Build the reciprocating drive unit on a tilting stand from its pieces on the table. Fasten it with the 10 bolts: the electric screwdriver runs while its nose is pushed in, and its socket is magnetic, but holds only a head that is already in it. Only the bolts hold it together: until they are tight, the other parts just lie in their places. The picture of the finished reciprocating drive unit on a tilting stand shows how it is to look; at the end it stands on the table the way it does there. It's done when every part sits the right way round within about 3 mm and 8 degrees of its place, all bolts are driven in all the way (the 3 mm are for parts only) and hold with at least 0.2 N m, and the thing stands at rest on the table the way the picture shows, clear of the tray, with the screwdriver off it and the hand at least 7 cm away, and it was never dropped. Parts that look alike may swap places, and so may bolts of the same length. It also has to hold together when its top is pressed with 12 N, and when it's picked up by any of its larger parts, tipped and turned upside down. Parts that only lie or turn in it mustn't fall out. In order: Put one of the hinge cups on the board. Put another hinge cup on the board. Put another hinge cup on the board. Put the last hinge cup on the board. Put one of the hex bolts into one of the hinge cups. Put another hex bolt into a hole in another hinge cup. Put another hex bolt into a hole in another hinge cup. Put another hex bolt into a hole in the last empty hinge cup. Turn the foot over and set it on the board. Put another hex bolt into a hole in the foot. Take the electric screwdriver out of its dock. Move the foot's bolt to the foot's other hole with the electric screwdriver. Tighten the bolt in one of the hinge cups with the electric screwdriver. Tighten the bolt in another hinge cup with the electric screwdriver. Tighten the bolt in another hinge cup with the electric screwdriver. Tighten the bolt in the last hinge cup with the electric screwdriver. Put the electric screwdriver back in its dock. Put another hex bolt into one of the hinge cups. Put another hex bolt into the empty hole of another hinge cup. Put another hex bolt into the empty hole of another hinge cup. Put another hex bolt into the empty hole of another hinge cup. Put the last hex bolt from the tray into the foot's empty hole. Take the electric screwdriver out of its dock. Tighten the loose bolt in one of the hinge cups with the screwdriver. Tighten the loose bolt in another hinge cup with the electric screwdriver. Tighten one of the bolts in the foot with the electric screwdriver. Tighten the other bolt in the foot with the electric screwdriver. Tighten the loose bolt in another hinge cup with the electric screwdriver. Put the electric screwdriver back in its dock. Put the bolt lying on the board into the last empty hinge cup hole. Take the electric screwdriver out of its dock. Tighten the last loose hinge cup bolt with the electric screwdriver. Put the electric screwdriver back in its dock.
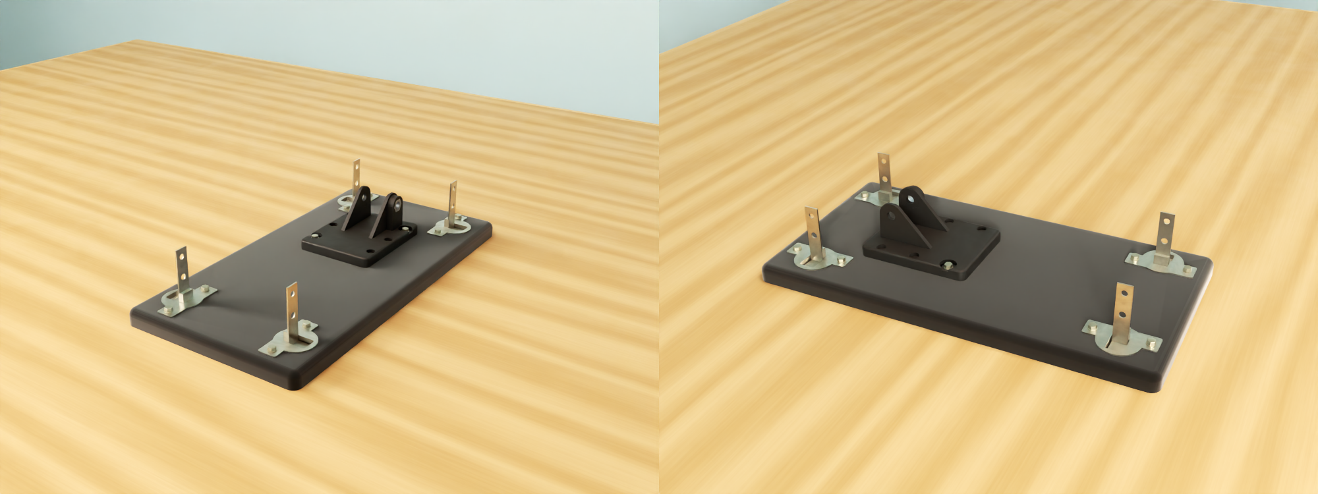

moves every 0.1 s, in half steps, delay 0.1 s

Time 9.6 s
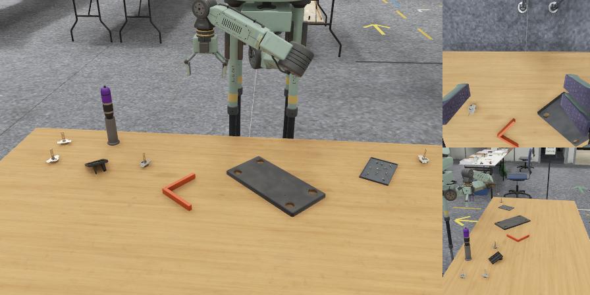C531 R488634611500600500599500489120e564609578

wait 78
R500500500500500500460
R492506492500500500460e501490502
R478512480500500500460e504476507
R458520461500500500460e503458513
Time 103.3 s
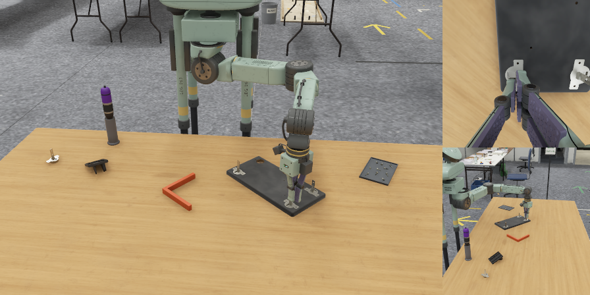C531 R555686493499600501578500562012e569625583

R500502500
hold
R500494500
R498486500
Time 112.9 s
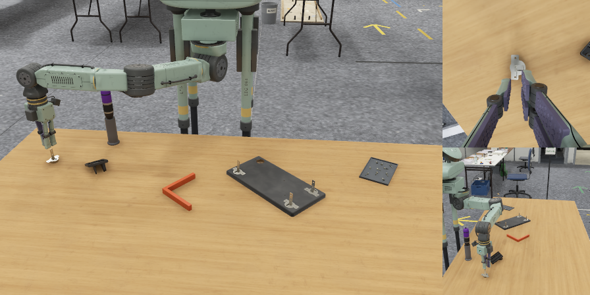C531 R347677565500600499588500453015e437617555

R500500500
hold
hold
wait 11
R500506500
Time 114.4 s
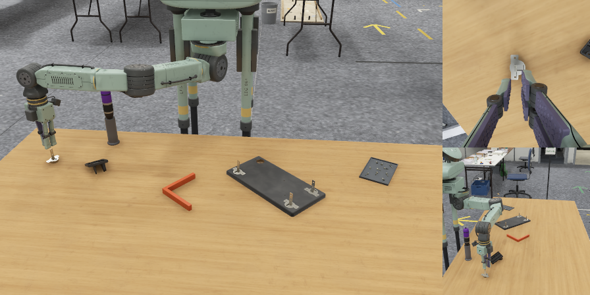C531 R347677565499600499588500452015e437617555

R500514500e500500500
R500524500
R500534500
R500538502
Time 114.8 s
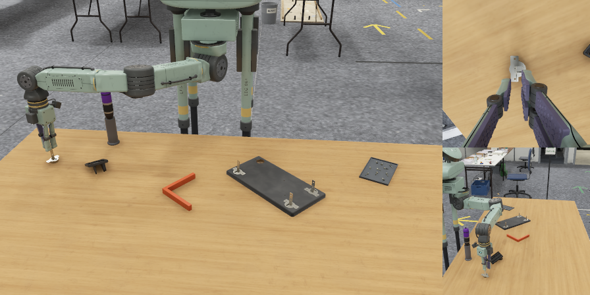C531 R347683565500600499588500452015e437619555

R502530500501500502500
R502518500
R500510500
hold
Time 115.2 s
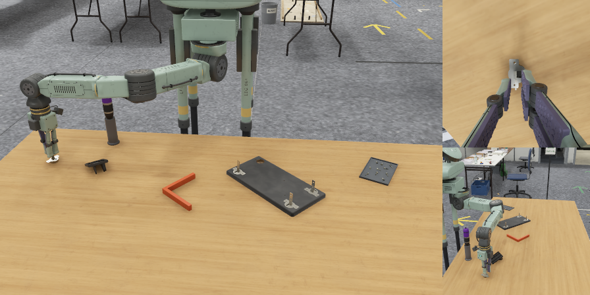C531 R347687565498600500588501452015e437621554

hold
R500500500500498500485
hold
hold
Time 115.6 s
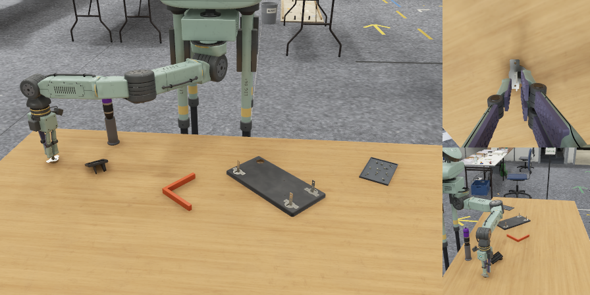C531 R347687565499600500588501453001e437621554

hold
hold
hold
hold
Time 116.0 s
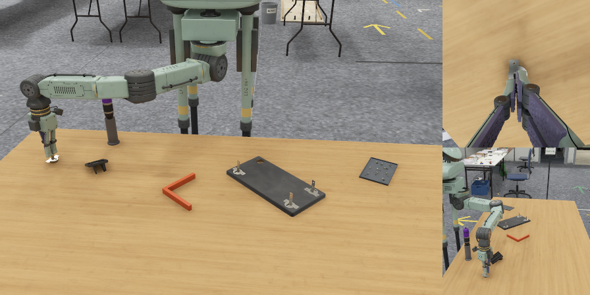C531 R347687565498600500588501453000e437621554

hold
hold
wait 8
R500494500
R500486500
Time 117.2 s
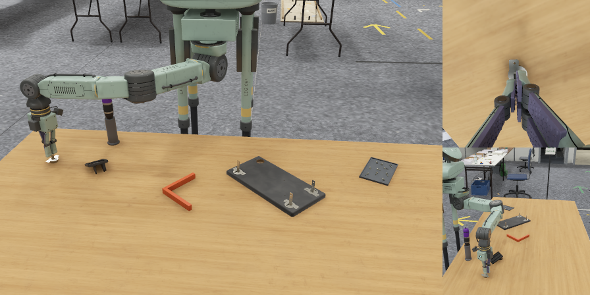C531 R347686565499600500588501453000e437621554

R500474500
R500462498e501476504
R500462498
R500472500
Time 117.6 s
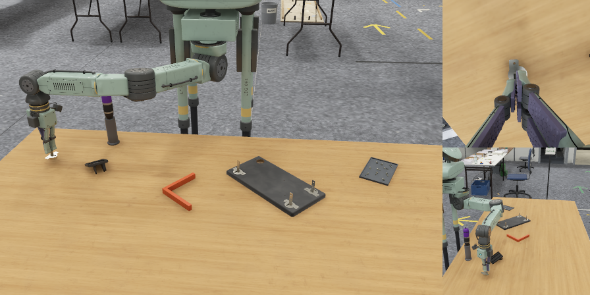C531 R347681565498600500588501453000e438618555

R498484500
R498494500
hold
hold
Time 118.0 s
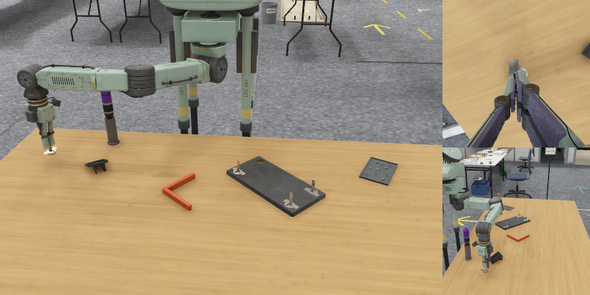C531 R347678565498600500588501453000e437617555

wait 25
R510492500
R525478500500496500500
R548458499498490501500
R566440498498486501500
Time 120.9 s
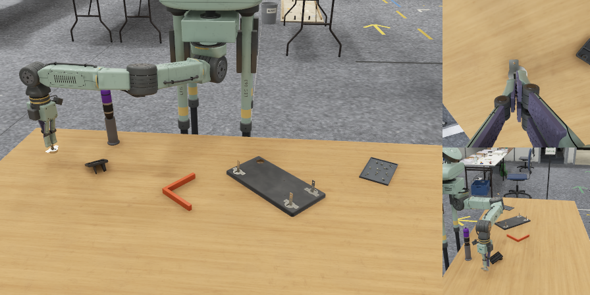C531 R353672565497600498590502457000e442614552

R581430497500484502500e578452470
R585428498500482502500
R587432497500482502500
R590440495500482502500e587458482
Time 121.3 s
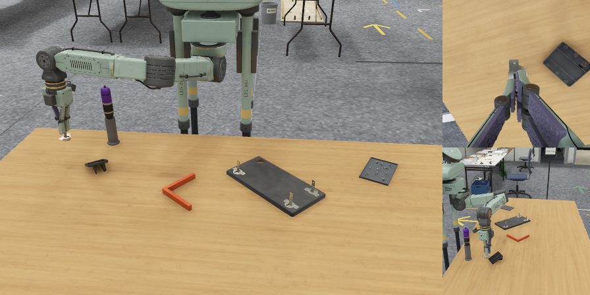C531 R368660564495600497594503467000e459605546

R597458493500482500500
R606474495500482502500
R612488499500482502500e610484488
R611498501501482502500e607508485
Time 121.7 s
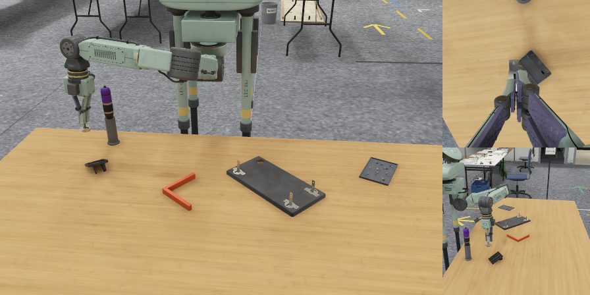C531 R392654563493600495598506480000e480600543

R611502501501482502500e606528487
R610504498501482502500
R612502497500482500500
R616500496500482502500
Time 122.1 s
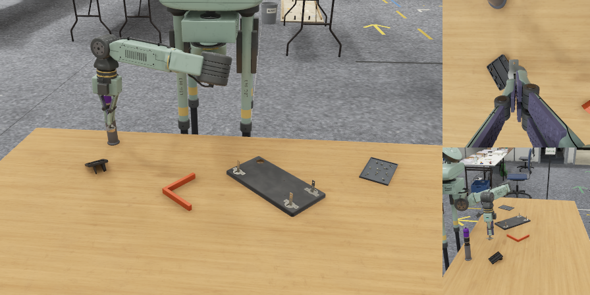C531 R412654563491599494599508491000e503604542

R614500495500482502500
R615500491501482502500e628508540
R617498492501482502500e630500557
R617500494501482502500
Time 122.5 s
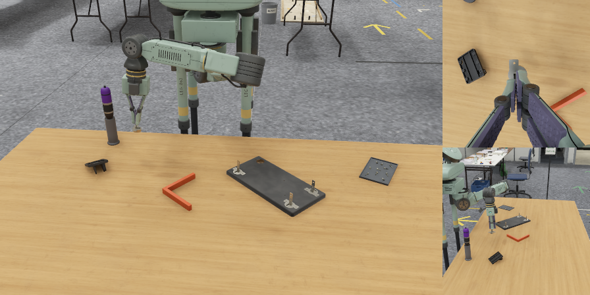C531 R438654561489599492599511505000e529606549

R616502498500480502500
R614502499500480502500
R613500501501482504500e612542589
R614498499501482504500
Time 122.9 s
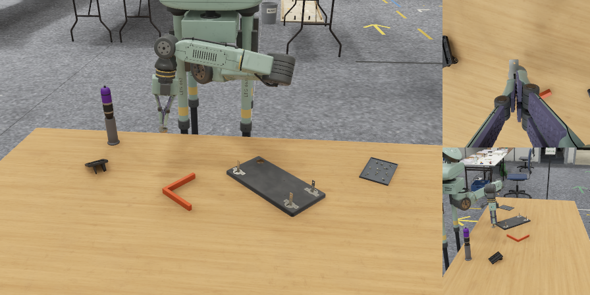C531 R461654561487599491597515518000e554614565

R612496497501482502500
R611498492501482502500
R611500492501482504500e572544625
R611502494499482504500e563518645
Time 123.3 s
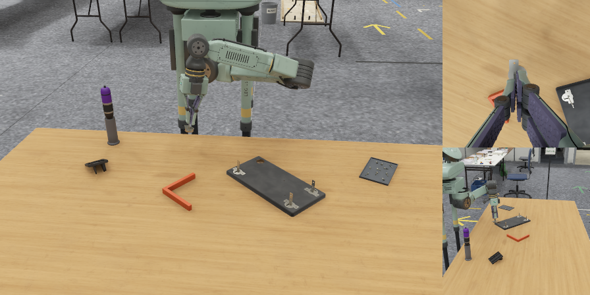C531 R481654560485598490594517529000e572625588

R613502495500482502500e550510648
R613502495501482502500e534524638
R610506496501484504500e523516633
R603520499501484504500e512524620
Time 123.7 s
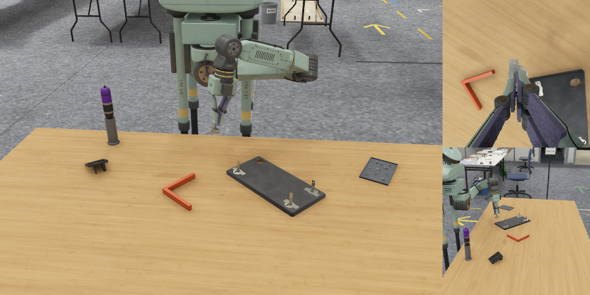C531 R503655559484598488589520540000e580629617

R603534501501482504500
R599554500501482504500e495560594
R594554496501482504500e489526594
R596558497501482502500e485520585
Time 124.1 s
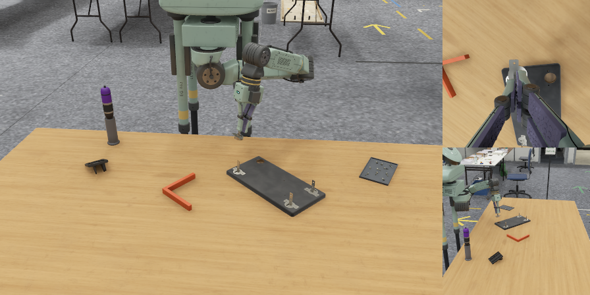C531 R524664558481597487583523551000e580637638

R585552498500484502500
R566550498500486502500e485538544
R541546500e487530530
R520542501500496500500e487526518
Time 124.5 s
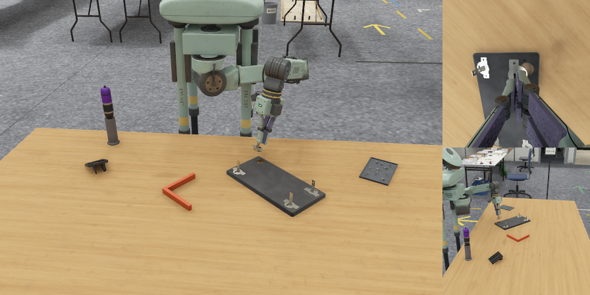C531 R538675558480597485577525558000e578643648

R506528499e489518510
R500516500e490510506
hold
hold
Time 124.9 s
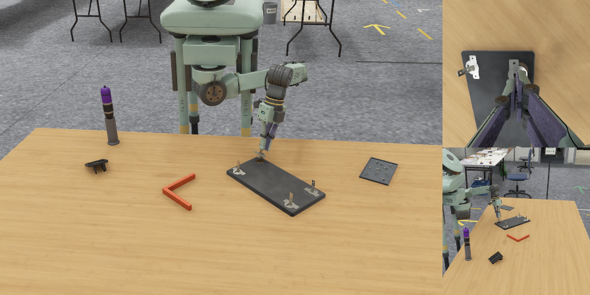C531 R539679558481597485577525559000e577646650

R500500500
hold
hold
hold
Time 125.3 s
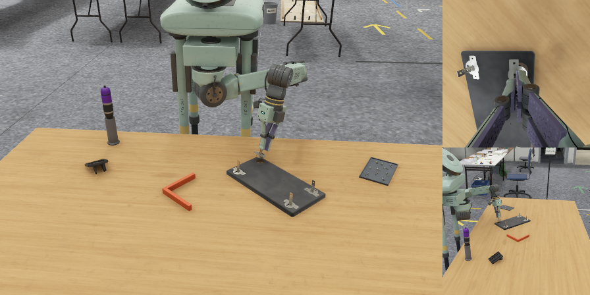C531 R539679558481597485577525559000e577646650

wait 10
R499506498
R499510498
R499512498
R499512498
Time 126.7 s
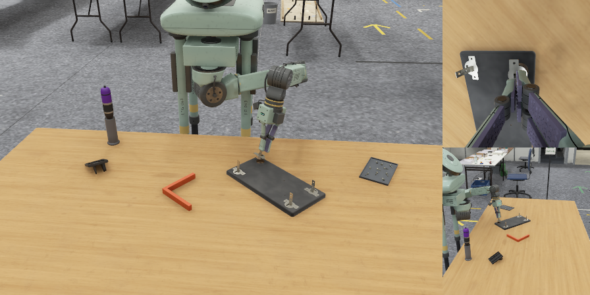C531 R538681558481597485577525559000e578646649

R500512500
R500512500
R500510500
R500508500
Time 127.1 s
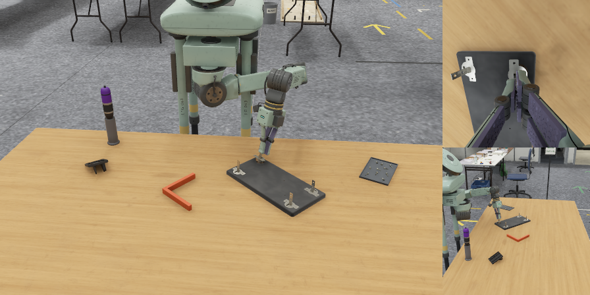C531 R538683557481597484577525559000e578648650

R502506500
R501504502
R501504502
hold
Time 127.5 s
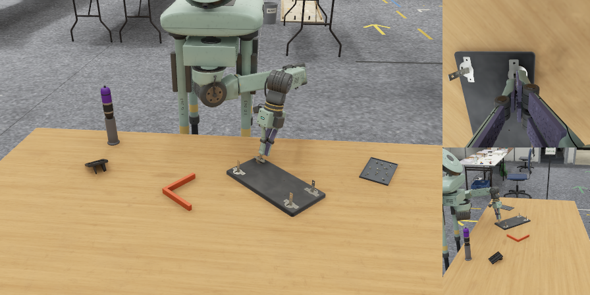C531 R538684558481597484577525559000e578649650

R502502500502500499500
R500502498506500493500
R499502498509500490500
R497502495509500490500
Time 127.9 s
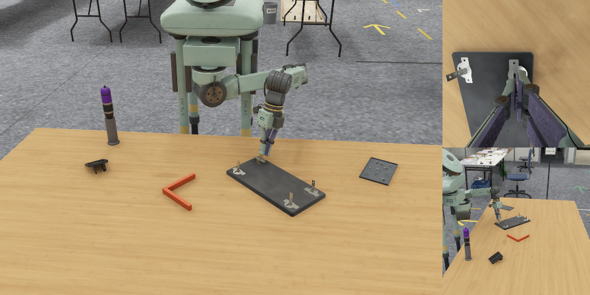C531 R538684557484598488578520560000e578646647

R497504495509500490500
R495504495509500488500
R495504495507500487500
R495504497507500489500
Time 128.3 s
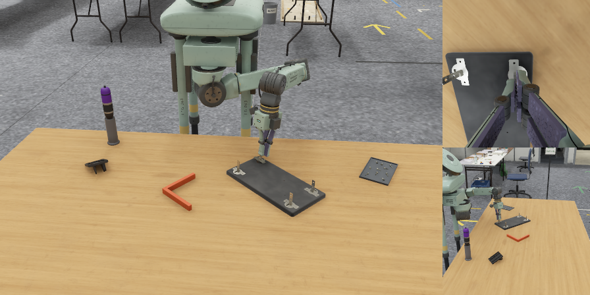C531 R537684557492600494579510560000e578640642

R497504497506500491500
R497502497506500491500
R497502497506500493500
R497504497505500495500
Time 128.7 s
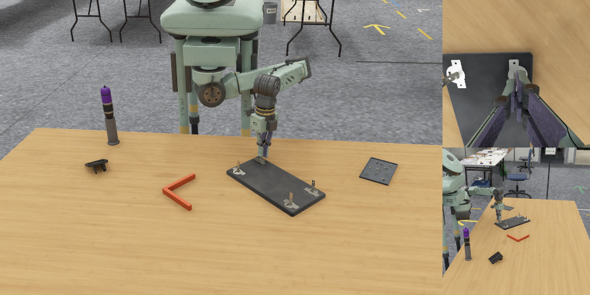C531 R537685556498600499579502561000e578636637

hold
R498506500e499492498
R498506500
R498508500
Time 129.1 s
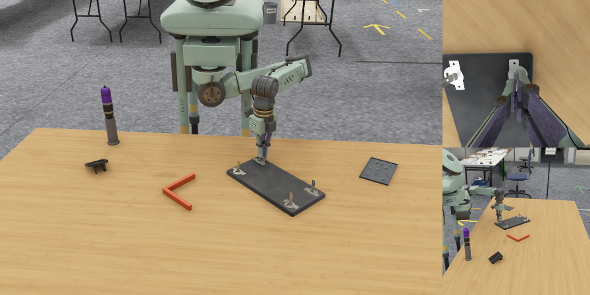C531 R537686556499600500579501561000e578634636

hold
R500500500500500500500
hold
hold
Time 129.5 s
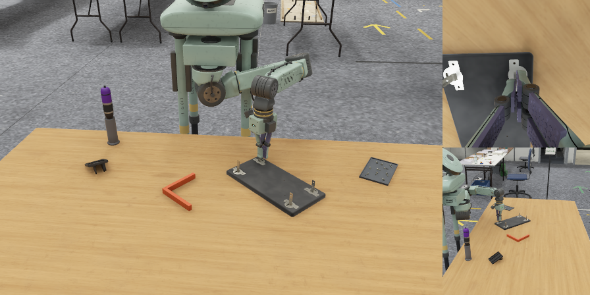C531 R537686556500600500579500561000e578634636

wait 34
R500500500500500500514
R498500500500500500512
hold
hold
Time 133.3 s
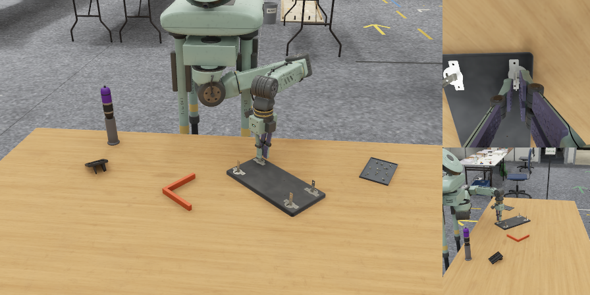C531 R536686556500600500579500561018e578634636

hold
R500492500
R500482500
R500466500
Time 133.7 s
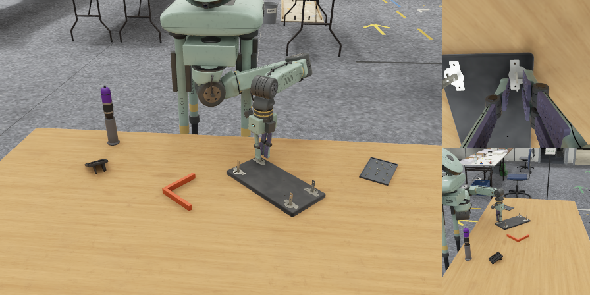C531 R536685556499600500579501561018e578634636

R500450498
R500436498
R500426500e490464498
R500434500
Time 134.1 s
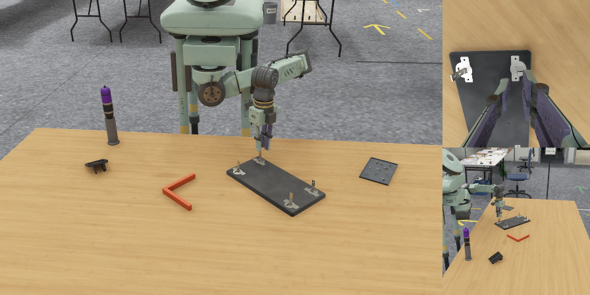C531 R536674556499600500579501561018e577629635

R500448500
R500470498
R500488500
R500498500
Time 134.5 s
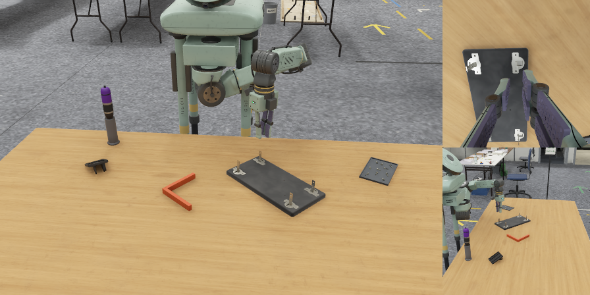C531 R536664556500600500579500561018e576625634

hold
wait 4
B500501500
B499504500
B497509500
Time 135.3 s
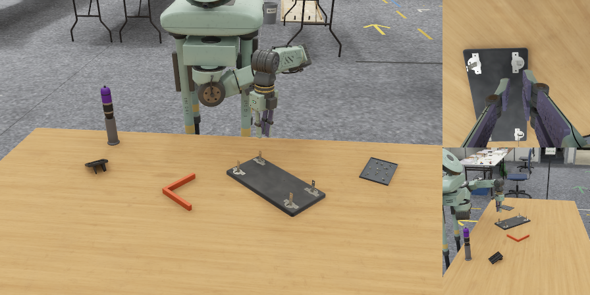C531 R537664556500600500579500561018e576625634

B495515500
B494520500
B492525500
B491529501
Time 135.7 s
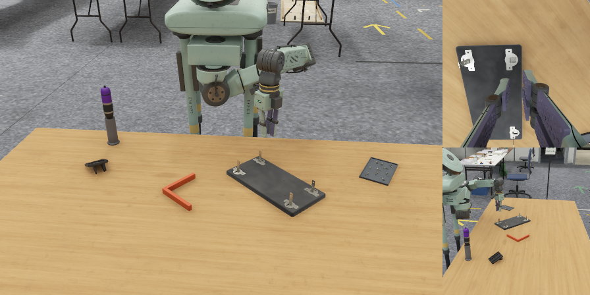C531 R543664557500600500579500561018e584625636

B489533501
B489536501
B488540500
B487542500
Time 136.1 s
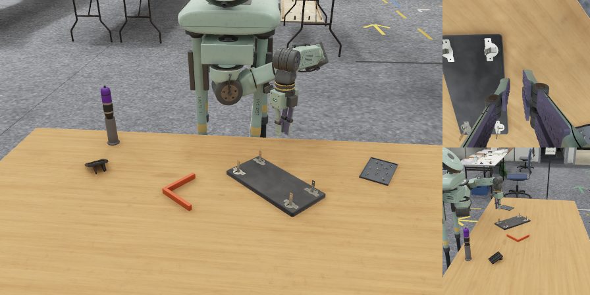C531 R558664560500600500579500561018e599625639

B486544500
B485545501
B485545501
B485546501
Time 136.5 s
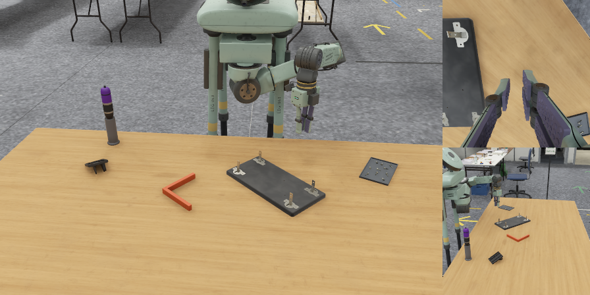C531 R576664564500600500579500561018e618625643

B486546500
B487544500
B487542500
B488539501
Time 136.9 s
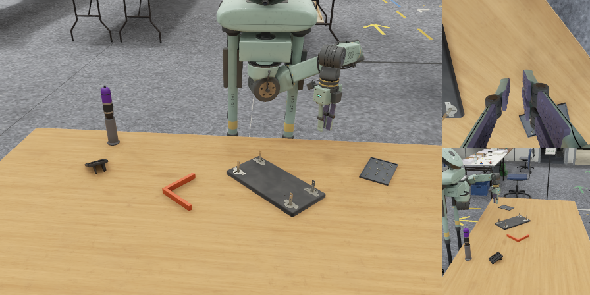C531 R598664568499600500579501561018e636625647

B489536501
B490533500
B491528500
B492524500
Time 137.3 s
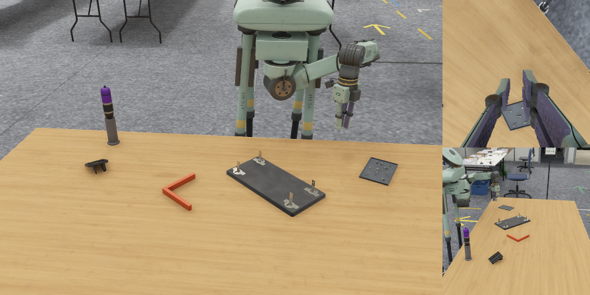C531 R612664571499600500579501561018e650625650

B494519500
B495515500
B497509500
hold
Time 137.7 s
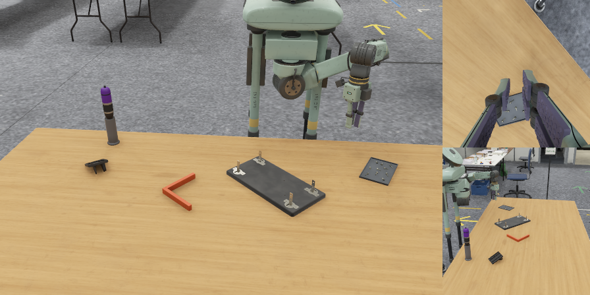C531 R618664572499600500579501561018e657625651

hold
hold
hold
hold
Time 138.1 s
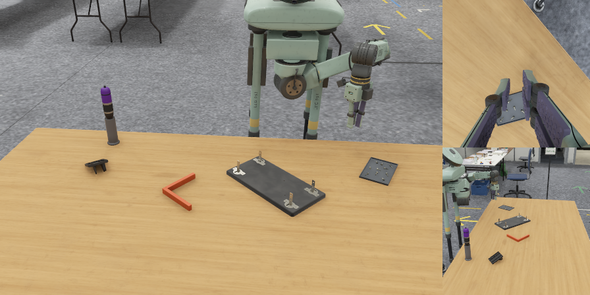C531 R618664572499600500579500561018e657625651

hold
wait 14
R506502493500500500540
R515506479500500500540
R531510458500500500540
